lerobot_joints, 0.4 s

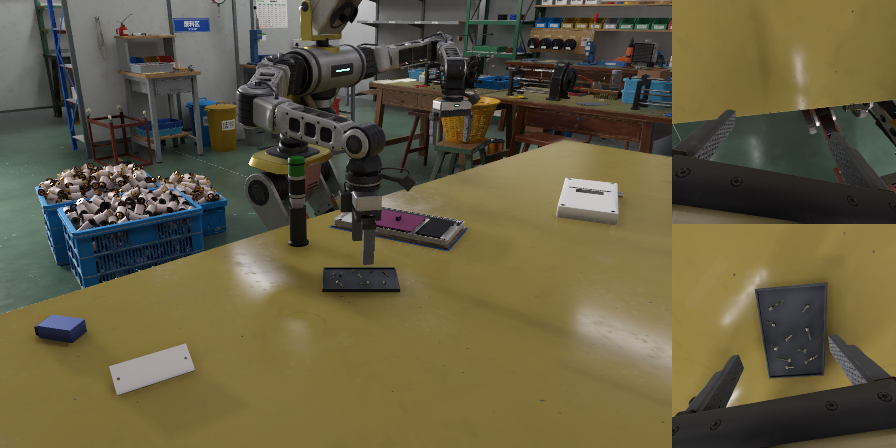R joints 77 64 -83 59 -92 84 -45, 479 -519 70, -1 1 -100, 65 -76 -1, 102. L joints 107 59 -110 123 -86 80 27, 365 226 132, 0 0 -100, -57 -82 0, 110. Torso joints 351. Base. Camera 955 -1370 490, -50 79 -36, 85 53 0
{"right_j1.pos": 76.9, "right_j2.pos": 63.6, "right_j3.pos": -82.7, "right_j4.pos": 59.2, "right_j5.pos": -91.9, "right_j6.pos": 83.8, "right_j7.pos": -45.2, "right_grip.pos": 92, "left_j1.pos": 106.7, "left_j2.pos": 59.1, "left_j3.pos": -110.2, "left_j4.pos": 123.1, "left_j5.pos": -86.0, "left_j6.pos": 80.3, "left_j7.pos": 27.4, "left_grip.pos": 100, "t1.pos": 351.1, "forward.pos": 0.0, "left.pos": 0.0, "turn_left.pos": 0.0}

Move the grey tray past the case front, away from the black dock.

{"right_j1.pos": 73.0, "right_j2.pos": 60.7, "right_j3.pos": -83.0, "right_j4.pos": 52.3, "right_j5.pos": -91.6, "right_j6.pos": 78.9, "right_j7.pos": -41.1, "right_grip.pos": 100, "left_j1.pos": 106.7, "left_j2.pos": 59.1, "left_j3.pos": -110.2, "left_j4.pos": 123.1, "left_j5.pos": -86.0, "left_j6.pos": 80.3, "left_j7.pos": 27.4, "left_grip.pos": 100, "t1.pos": 351.1, "forward.pos": 0.0, "left.pos": 0.0, "turn_left.pos": 0.0}
